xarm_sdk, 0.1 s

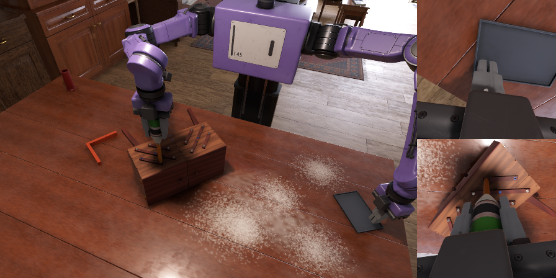R 607 -147 286, 2 0 -100, 26 -97 1, 37. L 462 535 47, 1 -2 -100, -85 -53 0, 2. Base. Camera 1066 182 785, -68 -25 -69, -38 93 3
right.set_servo_cartesian([606.8, -147.2, 286.5, 179.5, -0.8, 15.2])
right.set_gripper_position(331)
left.set_servo_cartesian([462.1, 534.7, 46.7, 179.8, -1.4, -57.7])
left.set_gripper_position(17)
base.move(0.0, 0.0, 0.0)

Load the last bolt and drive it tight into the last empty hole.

right.set_servo_cartesian([607.0, -147.2, 283.5, 179.6, -0.6, 15.2])
right.set_gripper_position(245)
left.set_servo_cartesian([462.8, 534.4, 47.3, 179.8, -1.4, -57.7])
left.set_gripper_position(0)
